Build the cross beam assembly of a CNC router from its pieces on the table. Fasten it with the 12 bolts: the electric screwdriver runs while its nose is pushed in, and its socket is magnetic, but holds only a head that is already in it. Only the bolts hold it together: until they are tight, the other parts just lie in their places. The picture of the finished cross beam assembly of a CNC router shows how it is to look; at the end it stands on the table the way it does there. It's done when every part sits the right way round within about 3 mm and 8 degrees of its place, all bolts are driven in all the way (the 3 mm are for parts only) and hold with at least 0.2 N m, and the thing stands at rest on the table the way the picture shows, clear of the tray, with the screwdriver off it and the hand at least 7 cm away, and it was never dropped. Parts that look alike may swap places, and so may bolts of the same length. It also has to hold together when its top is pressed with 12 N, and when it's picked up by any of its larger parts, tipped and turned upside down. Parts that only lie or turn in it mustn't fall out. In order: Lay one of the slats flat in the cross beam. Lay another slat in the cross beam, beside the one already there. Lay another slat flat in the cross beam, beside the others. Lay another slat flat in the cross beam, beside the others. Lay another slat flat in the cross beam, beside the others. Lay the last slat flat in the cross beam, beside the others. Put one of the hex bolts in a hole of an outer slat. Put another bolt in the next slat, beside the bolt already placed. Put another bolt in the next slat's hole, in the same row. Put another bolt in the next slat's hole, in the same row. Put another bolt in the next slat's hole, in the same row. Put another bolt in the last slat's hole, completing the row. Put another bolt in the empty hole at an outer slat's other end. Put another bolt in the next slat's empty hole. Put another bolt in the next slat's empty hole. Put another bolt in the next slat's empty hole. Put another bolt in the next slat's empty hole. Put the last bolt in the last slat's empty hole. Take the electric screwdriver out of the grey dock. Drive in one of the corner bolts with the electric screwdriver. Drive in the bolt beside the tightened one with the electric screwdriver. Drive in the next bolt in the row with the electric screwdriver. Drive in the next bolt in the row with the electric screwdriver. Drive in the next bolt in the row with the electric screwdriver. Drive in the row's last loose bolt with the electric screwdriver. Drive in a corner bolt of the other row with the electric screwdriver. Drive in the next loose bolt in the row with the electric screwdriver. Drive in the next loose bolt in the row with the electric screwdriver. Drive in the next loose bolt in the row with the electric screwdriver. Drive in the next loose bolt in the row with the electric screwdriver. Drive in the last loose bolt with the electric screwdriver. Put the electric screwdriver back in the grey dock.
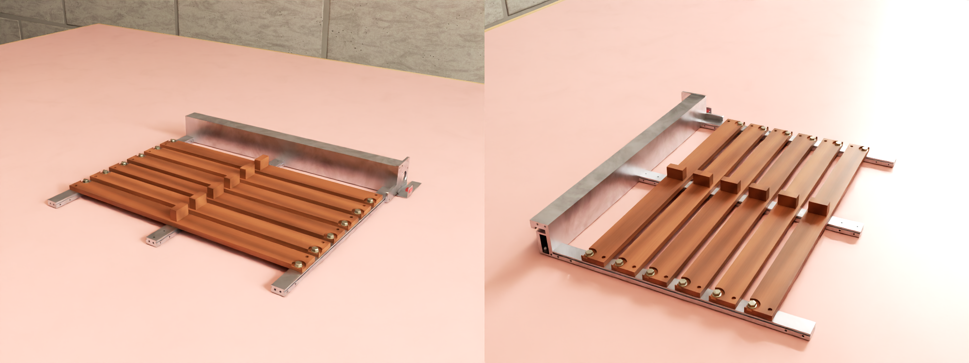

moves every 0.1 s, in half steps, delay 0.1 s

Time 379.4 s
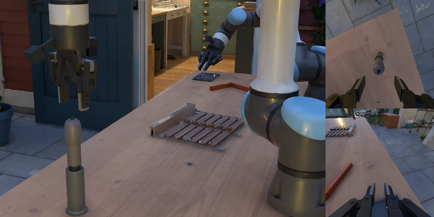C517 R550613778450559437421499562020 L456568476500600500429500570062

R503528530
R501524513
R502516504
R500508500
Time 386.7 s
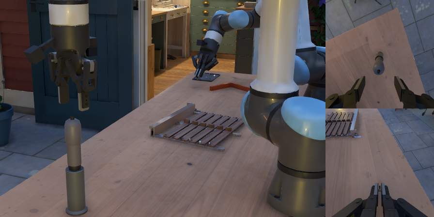C517 R541611728464579450418500558006 L456568476500600500429500570062

R482500396518498487500
R481500394518498487500
R483498393521498488500
R485498397521498488500
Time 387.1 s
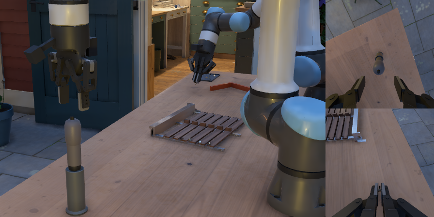C517 R537611705474588461418500557006 L456568476500600500429501570062

R485498397518498487500
R484500395520498486500
R481498394520496486500
R482500396520496486500
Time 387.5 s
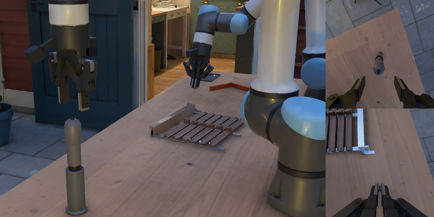C517 R534611682484596476417500555006 L456568476500600500429501570062

R482502396519498489500
R482500396519498489500
R482498396519496489500
R482498396520496486500
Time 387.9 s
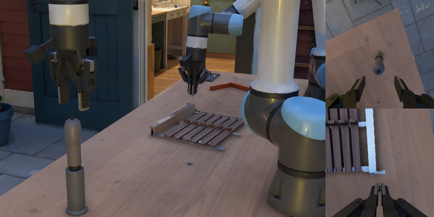C517 R529611657495600492415500553006 L456568476500600500429501570062

R482498396519498489500
R483498398517498490500
R485498397517498490500
R484500395519498489500
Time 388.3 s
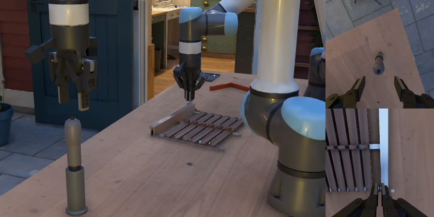C517 R526610637503600505415500552006 L456568476500600500429501570062

R484500395517498490500
R481500394515498491500
R478500393515498491500
R480502392515498491500
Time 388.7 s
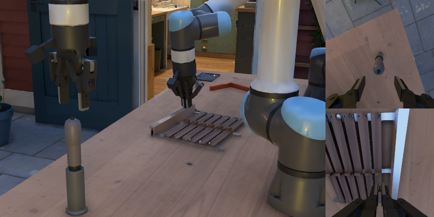C517 R522610614511598518414500551006 L456568476500600500429501570062

R483502393514498491500
R485504397512498492500
R484508401510498493500
R486512414508500494500
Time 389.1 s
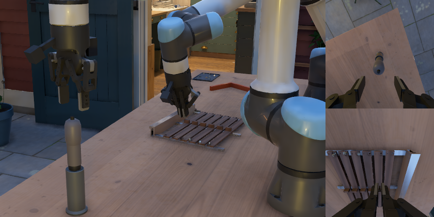C517 R518611589517594530413500549006 L456568476500600500429501570062

R488514428506500495500
R491520449
R495526465502500499500
R497524484
